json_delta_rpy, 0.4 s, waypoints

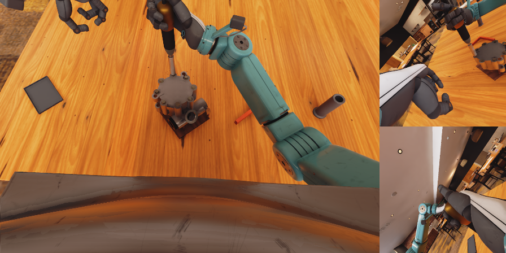R 464 115 349, -49 82 29, 87 47 14, 0, tips 68 94 79, 21 38 82, 5 30 71. L 541 278 259, 1 0 -100, -66 75 0, 8, tips 18 -30 107, 18 -64 108, 7 -43 74. Base. Head 3 66. Camera 122 3 594, 40 2 -92, 4 -100 0

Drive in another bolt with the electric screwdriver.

{"right": {"position": {"x": -0.5, "y": 0.1, "z": -9.2}, "rotation": {"roll": -0.3, "pitch": 0.0, "yaw": 0.0}, "thumb": {"thumb_x": -3.8, "thumb_y": 2.0, "thumb_z": 0.7}, "index": {"index_x": 0.9, "index_y": -0.1, "index_z": -8.0}, "middle": {"middle_x": 0.1, "middle_y": 3.0, "middle_z": -8.0}}, "left": {"position": {"x": 0.1, "y": 0.0, "z": -0.1}, "thumb": {"thumb_x": 0.0, "thumb_y": 0.3, "thumb_z": -0.8}, "index": {"index_x": 0.0, "index_y": 0.1, "index_z": -0.1}, "middle": {"middle_x": 0.0, "middle_y": -0.1, "middle_z": 0.2}}}
